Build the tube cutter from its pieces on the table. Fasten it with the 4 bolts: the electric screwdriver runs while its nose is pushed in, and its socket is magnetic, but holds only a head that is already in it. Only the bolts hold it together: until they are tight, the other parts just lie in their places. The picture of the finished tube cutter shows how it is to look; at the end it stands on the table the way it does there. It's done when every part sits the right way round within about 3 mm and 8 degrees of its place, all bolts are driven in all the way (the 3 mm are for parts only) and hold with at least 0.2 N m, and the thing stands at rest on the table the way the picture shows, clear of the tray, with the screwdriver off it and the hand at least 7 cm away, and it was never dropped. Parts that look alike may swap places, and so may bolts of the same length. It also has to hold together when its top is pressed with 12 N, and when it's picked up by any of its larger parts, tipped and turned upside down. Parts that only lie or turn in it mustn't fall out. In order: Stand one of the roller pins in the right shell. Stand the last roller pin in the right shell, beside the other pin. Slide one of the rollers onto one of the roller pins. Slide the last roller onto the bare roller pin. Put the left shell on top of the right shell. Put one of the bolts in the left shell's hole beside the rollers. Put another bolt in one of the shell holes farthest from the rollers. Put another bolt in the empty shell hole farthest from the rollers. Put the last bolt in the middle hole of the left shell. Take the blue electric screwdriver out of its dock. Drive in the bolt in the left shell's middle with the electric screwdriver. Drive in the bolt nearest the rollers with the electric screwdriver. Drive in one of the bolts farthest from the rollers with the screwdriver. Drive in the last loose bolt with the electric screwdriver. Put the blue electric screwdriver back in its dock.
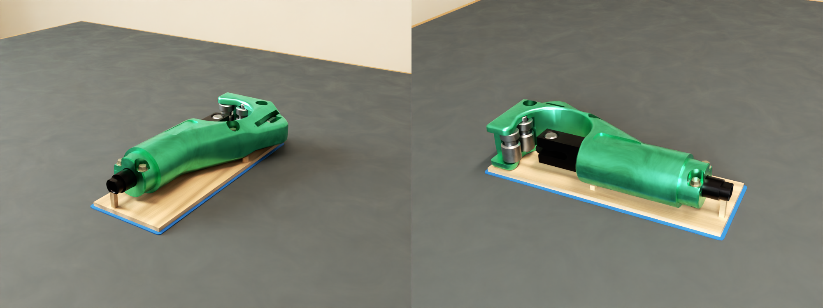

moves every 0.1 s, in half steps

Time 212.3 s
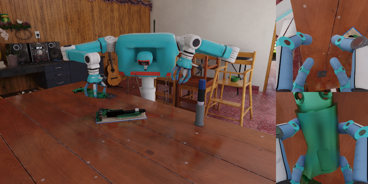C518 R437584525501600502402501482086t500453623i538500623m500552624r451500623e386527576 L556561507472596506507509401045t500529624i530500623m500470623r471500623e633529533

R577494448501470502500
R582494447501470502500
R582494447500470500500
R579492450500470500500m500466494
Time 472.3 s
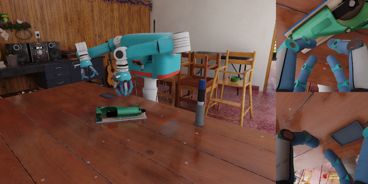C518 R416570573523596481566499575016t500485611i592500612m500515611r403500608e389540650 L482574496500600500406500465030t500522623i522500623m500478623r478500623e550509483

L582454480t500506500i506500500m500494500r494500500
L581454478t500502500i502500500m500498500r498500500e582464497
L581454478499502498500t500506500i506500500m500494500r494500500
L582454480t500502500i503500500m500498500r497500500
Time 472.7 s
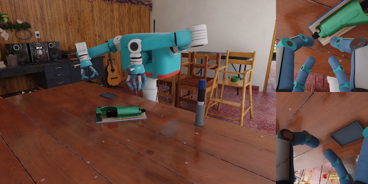C518 R416570573523596481566499575016t500485611i592500612m500515611r403500608e389540650 L500565491500600500406500466040t500527623i526500623m500473623r474500623e569502482

L582456480502502499500t500506500i506500500m500494500r494500500
L584456480502502499500t500502500i503500500m500498500r497500500
L584456480500502500500t500506500i506500500m500494500r494500500
L583454478500502500500t500502500i502500500m500497500r498500500
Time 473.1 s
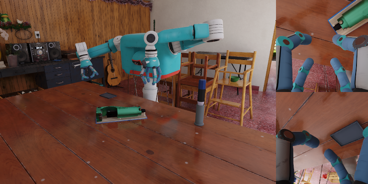C518 R416570573523596481566499575016t500485611i592500612m500515611r403500608e389540650 L519556486499600500405499468050t500532623i531500623m500469623r468500623e589497486

L583454478t500506500i506500500m500494500r494500500
L581452478499502498500t500502500i502500500m500497500r498500500
L583456478t500505500i506500500m500494500r494500500
L585460477500502500500t500501500i502500500m500498500r498500500
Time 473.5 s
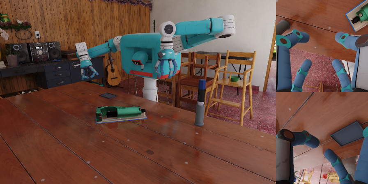C518 R416570573523596481566499575016t500485611i592500612m500515611r403500608e389540650 L537547481500600500405500469059t500537623i536500623m500464623r464500623e606492495

L589470476t500504500i505500500m500496500r495500500
L593480475i503500500
L595492474
L595502474
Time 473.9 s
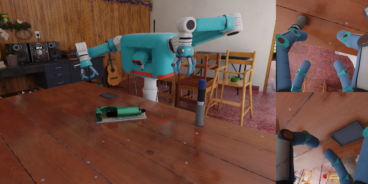C518 R416570573523596481566499575016t500485611i592500612m500515611r403500608e389540650 L557544475499600500405500469065t500539623i539500623m500461623r461500623e620490507

L591510477
L584512480e536500546
L568508482
L548504486
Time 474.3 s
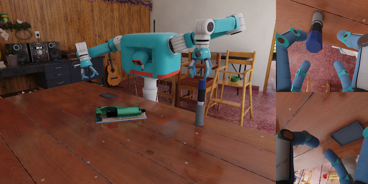C518 R416570573522596481566499575016t500485611i592500612m500515611r403500608e389540650 L574546471499600500405500469065t500540623i539500623m500461623r460500623e629489518

L526502495
L510498497
L502496499
hold
hold
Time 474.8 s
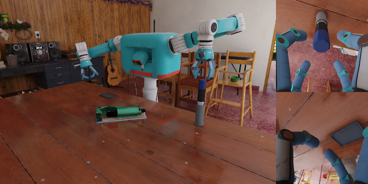C518 R416570573523596481566499575016t500485611i592500612m500515611r403500608e389540650 L576547470500600500405500469065t500540623i539500623m500461623r460500623e630489519

hold
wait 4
L501500502
L502516501500502500500
L504534501
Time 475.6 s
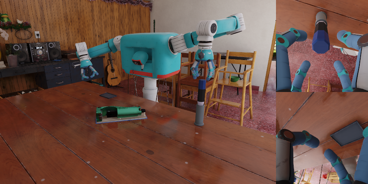C518 R416570573523596481566499575016t500485611i592500612m500515611r403500608e389540650 L576549470500600500405500470065t500540623i539500623m500461623r460500623e629489519

L504552501
L505566503
L503568503
L502564501
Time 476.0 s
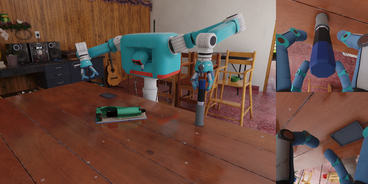C518 R416570573523596481566499575016t500485611i592500612m500515611r403500608e389540650 L577563471500600501405500470065t500540623i539500623m500461623r460500623e628489518

L502550499
L500532500
L500512500
hold
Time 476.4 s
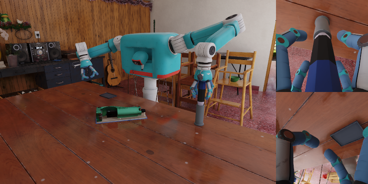C518 R416570573523596481566499575016t500485611i592500612m500515611r403500608e389540650 L577571470500600500405500470065t500540623i539500623m500461623r460500623e627490515

Li499500500m500501500r501500500
Lt500495500i495500500m500505500r505500500
hold
Lt500495500i495500500m500505500r506500500
Lt500496500i495500500m500505500r506500500
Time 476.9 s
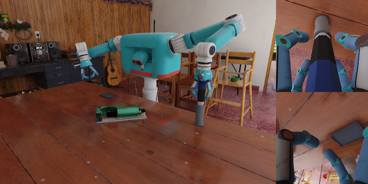C518 R416570573523596481566499575016t500485611i592500612m500515611r403500608e389540650 L577571470500600500405500470056t500535623i535500623m500465623r465500624e627490515

Lt500496500i495500500m500505500r506500500
Lt500496500i495500500m500505500r506500500
Lt500496500i495500500m500505500r506500500
Lt500496500i495500500m500505500r506500500
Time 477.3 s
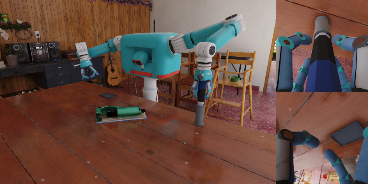C518 R416570573523596481566499575016t500485611i592500612m500515611r403500608e389540650 L577571470500600500405500470045t500530623i529500623m500471623r472500624e627490515

Lt500496500i495500500m500505500r506500500
Lt500496500i495500500m500505500r506500499
Lt500496500i495500500m500505500r506500499
Lt500496500i495500500m500505500r506500500
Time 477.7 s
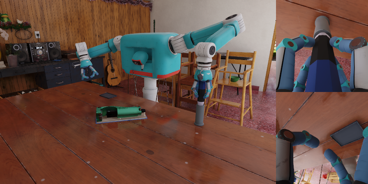C518 R416570573523596481566499575016t500485611i592500612m500515611r403500608e389540650 L577571470500600500405500470035t500525623i523500623m500477623r478500623e627490515

Lt500496500i495500500m500505500r502500500
Lt500496500i495500500m500505500r499500500
Lt500501500i500500499m500505500
Lt500494498i490500496m500508497r511500496
Lt500483491i475500486m500523486r526500486
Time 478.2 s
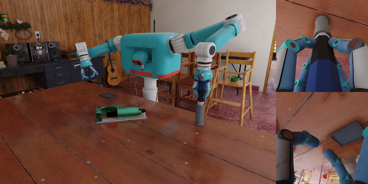C518 R416570573523596481566499575016t500485611i592500612m500515611r403500608e389540650 L577571470500600500405500470028t500523623i521500623m500481624r479500623e627490515

Lt500473484i464500475m500534474r536500475
Lt500472483i462500472m500536472r538500472
Lr537500472
Lm500535473
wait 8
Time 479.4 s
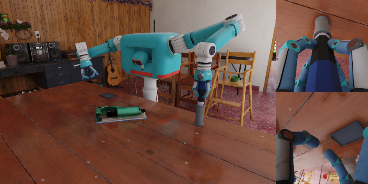C518 R416570573523596481566499575016t500485611i592500612m500515611r403500608e389540650 L577571470500600500405500470025t500521622i519500623m500483622r481500623e627490515

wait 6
Lr537501472
Lr537501472
Li463501472r537501472
Li463501472r537501472
Li463501472r537501472
Li463501472r537501472
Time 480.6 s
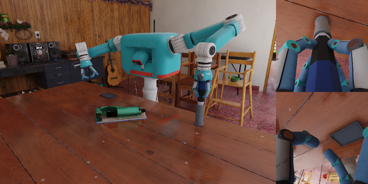C518 R416570573523596481566499575016t500485611i592500612m500515611r403500608e389540650 L577571470500600500405500470025t500521622i519500623m500483622r481500623e627490515

Li463501472r537501472
Li463501472r537501472
Li463501472r537501472
Li463501472m501535472r537501472
Li463501472m501535472r537501472
Li463501472m501535472r537501472
Li463501473m501535473r537501473
Li463501473m501535473r537501473
Li463501472m501535472r537501472
Li463501472m501535472r537501472
Li463501473m501535473r537501473
Li463501473m501535473r537501473
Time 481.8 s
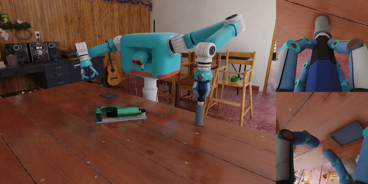C518 R416570573523596481566499575016t500485611i592500612m500515611r403500608e389540650 L577571470500600500405500470025t500521622i519500623m500483622r481500623e627490515

Lt500473483i463501473m501535473r537501473
L501494502i463501473m501535472r537501472
L501482502i463501473m501535472r537501472
L502464499i463501473m501535473r537501473
L500442500i463501473m501535472r537501472
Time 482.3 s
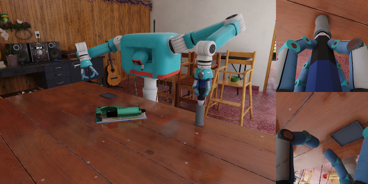C518 R416570573523596481566499575016t500485611i592500612m500515611r403500608e389540650 L577568470500600501405500470025t500521622i519500623m500483622r481500623e628490516

L500426500i463501473m501535472r537501472
L501420502i463501473m501535472r537501472
L501420502i463501473m501535472r537501472e507502510
L500422500i463501473m501535472r537501472
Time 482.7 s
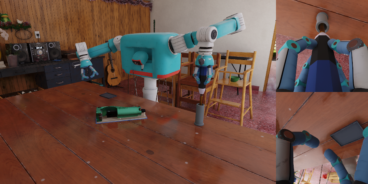C518 R416570573523596481566499575016t500485611i592500612m500515611r403500608e389540650 L577552470500600500405500470025t500521622i519500623m500483622r481500623e630489520

L494426502i463501473m501535472r537501472
L479438506i463501473m501535472r537501472
L460452512i463501473m501535472r537501472
L439474520i463502473m501535472r537501472
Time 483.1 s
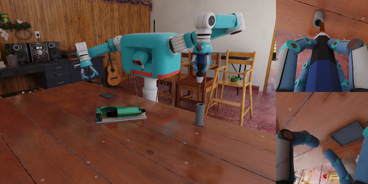C518 R416570573522596481566499575016t500485611i592500612m500515611r403500608e389540650 L572539471500600500405500470025t500521622i519500623m500483622r481500623e628489518

L420492526i463502473m501535472r537501472
L412500526i463502473m501535472r537502472
L412502526i463502473m501535472r537502472
L411502524i463502473m501535472r537502472
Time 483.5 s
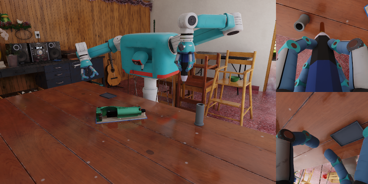C518 R416570573522596481566499575016t500485611i592500612m500515611r403500608e389540650 L554539477500600500405500470025t500521622i519500623m500483622r481500623e619489507

L412502526i463502473m501535472r537502472
L414502525i463502473m501535472r537502472
L414504527i463502473m502535472r537502472
L412504528i463502473m502535472r537502472
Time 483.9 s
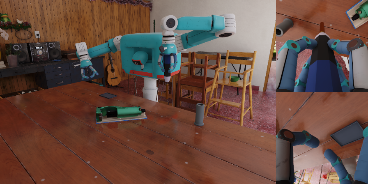C518 R416570573522596481566499575016t500485611i592500612m500515611r403500608e389540650 L534541482500600500405500470025t500521622i519500623m500483622r481500623e605491495

L412502526i463502473m502535472r537502472e420502461
L412502526i463502473m502535472r537502472
L412500528i464502473m502535472r537502472
L411500530i464502473m502535472r537502472
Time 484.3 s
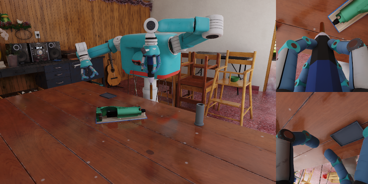C518 R416570573523596481566499575016t500485611i592500612m500515611r403500608e389540650 L514543488500600501405500470025t500521622i519500623m500483622r481500623e586492487

L410502528i464502473m502535472r537502472
L410502526i463502473m502535472r537502472
L410502526502500501500i463502473m502535472r537502472e407500496
L414502525i464502473m502535473r537502473
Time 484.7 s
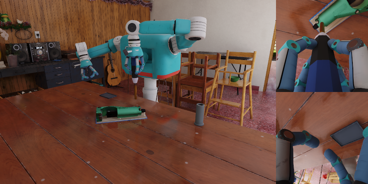C518 R416570573522596481566499575016t500485611i592500612m500515611r403500608e389540650 L494545493500600501405501470025t500521622i519500623m500483622r481500623e565494484

L416500525i464502473m502535473r536502473
L412500526i464502473m502535472r536502472
L412500526i464502473m502535472r536502472
L426506524i464502473m502535473r536502473
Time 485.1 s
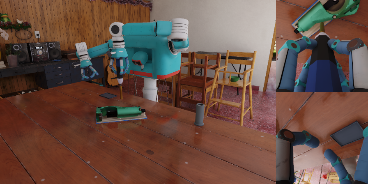C518 R416570573522596481566499575016t500485611i592500612m500515611r403500608e389540650 L474546498500600502405501470025t500521622i519500623m500483622r481500623e545495486

L445514520i463502473m502535473r536502473
L468520512i463502473m502535473r536502473
L487520506i463502473m502535473r536502473
L499510502i463502473m502535473r536502473
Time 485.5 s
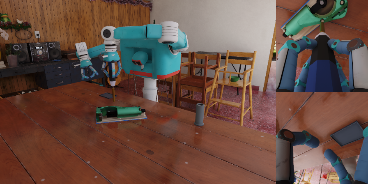C518 R416570573523596481566499575016t500485611i592500612m500515611r403500608e389540650 L465551501500600502405501470025t500521622i519500623m500483622r481500623e537498489

Li463502473m502535473r536502473
Li463502473m502535473r536502473
Li463502473m502535473r536502473
Li463502473m502535473r536502473
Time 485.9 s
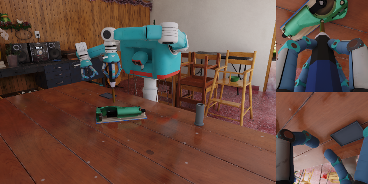C518 R416570573523596481566499575016t500485611i592500612m500515611r403500608e389540650 L465552501500600502405500470025t500521622i519500623m500483622r481500623e537498489

Li463502473m502535473r536502473
Li463502473m502535473r536502473
Li463502473m502535473r536502473
Li463502473m502535473r536502473
Li463502473m502535473r536502473
Li463502473m502535473r536502473
Li463502473m502535473r536502473
Li463502473m502535473r536502473
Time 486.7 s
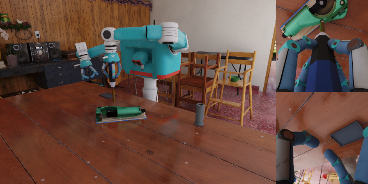C518 R416570573523596481566499575016t500485611i592500612m500515611r403500608e389540650 L466552501500600502405500470025t500521622i519500623m500483622r481500623e537498488

Li463502473m502535473r536502473
Li463502473m502535473r536502473
Li463502473m502535473r536502473
Li463502473m502534473r536502473
Lt500473482i463502473m502534473r536502473
Li463502472m502534473r536502473
L503500503i463502472m502534473r536502473
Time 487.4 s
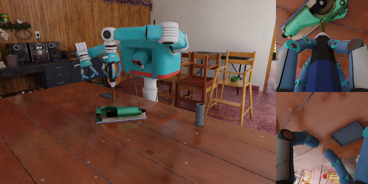C518 R416570573523596481566499575016t500485611i592500612m500515611r403500608e389540650 L466552501500600502405500470024t500521622i519500623m500483622r481500623e537498489

L502510506498500501500i463502473m502534473r536502473
L502518506i463502473m502534473r536502473
L501520504498500501500i463502472m502534473r536502473
L501514502i463502472m502534473r536502473
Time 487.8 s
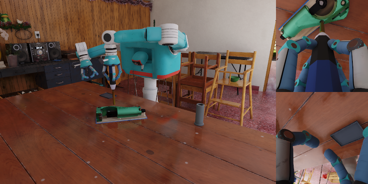C518 R416570573523596481566499575016t500485611i592500612m500515611r403500608e389540650 L466556502500600501405500470024t500521622i519500623m500483622r481500623e537500488

Li463502472m503534473r536502473
Li463502472m503534473r536502473
L502494501i463502472m503534473r536503473
Li463503472m503534473r536503473
Li463503472m503534473r536503473
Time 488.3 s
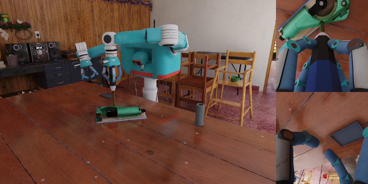C518 R416570573523596481566499575016t500485611i592500612m500515611r403500608e389540650 L466557502499600501405500470024t500521622i519500623m500483622r481500623e537501488

L500494500i463503472m503534473r536503473
L499494498i463503472m503534473r536503473
Li463503472m503534473r536503473
L501494502i463503472m503534473r536503473
Li463503472m503534473r536503473
Li463503472m503534473r536503473
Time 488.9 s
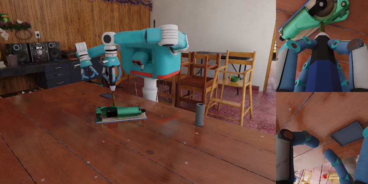C518 R416570573523596481566499575016t500485611i592500612m500515611r403500608e389540650 L465557501499600501405500470024t500521622i519500623m500483622r481500623e537501488

Li463503472m503534473r536503473
Li463503472m503534473r536503473
L501494502i463503472m503534473r536503473
Li463503472m503534473r536503473
L501494504i463503472m503534473r536503473
L501494504i463503472m503534473r536503473
Li463503472m503534473r536503473
Li463503472m503534473r536503473
Li463503472m503534473r536503473
L501498502i463503472m503534473r536503473
L501504502i463503472m503534473r536503473
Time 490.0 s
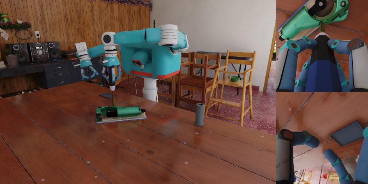C518 R416570573523596481566499575016t500485611i592500612m500515611r403500608e389540650 L465557501499600500405499470024t500521622i519500623m500483622r481500623e536501488

L502508501i463503472m503534474r536503474
L502512501t501473483i463503472m503534474r536503474
L502512499i463503472m503534473r536503473
Li463503472m503534474r536503474
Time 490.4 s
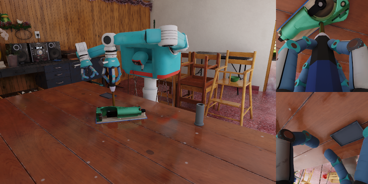C518 R416570573522596481566499575016t500485611i592500612m500515611r403500608e389540650 L465558501499600500405499470024t500521622i519500623m500483622r481500623e536501488

L504508499t501473482i463503472m503534473r536503473
L504510501i463503472m503534473r536503473
L502508501t501474483i463503472m503534474r536503474
L502506501t501474483i463503472m503534474r536503474
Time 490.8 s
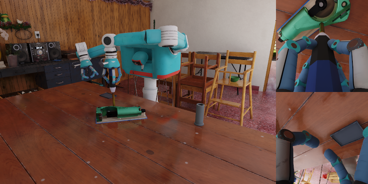C518 R416570573523596481566499575016t500485611i592500612m500515611r403500608e389540650 L465559501499600500405499470024t500521622i519500623m500483622r481500623e536502488

L502508501t501473483i463503472m503534474r536503474
L502510501t501473483i463503472m503534474r536503474
Lt501473483i463503472m503534474r535503474
L502508501t501474483i463503472m503534474r535503474
